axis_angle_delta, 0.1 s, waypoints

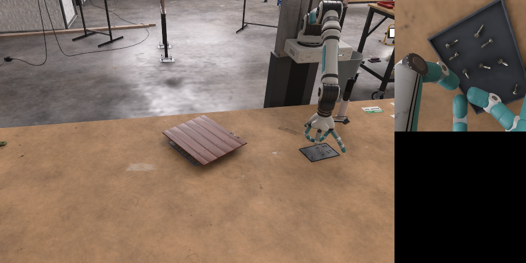R 685 -199 33, -1 3 -100, 33 -94 -3, 16, tips 0 -16 133, 113 -37 129, 10 13 132, -9 13 132, -112 -37 129. Base. Camera 1743 -894 864, -82 11 -56, 14 99 0

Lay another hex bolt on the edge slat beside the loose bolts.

position: 0.6 0.5 -1.6; rotation: 0.00 0.03 -1.00 3.2; gripper: 1.6; thumb: 0.0 0.0 0.0; index: 0.0 0.0 0.0; middle: 0.0 0.0 0.0; ring: 0.0 0.0 0.0; little: 0.0 0.0 0.0
base: 0.0 0.1 0.0
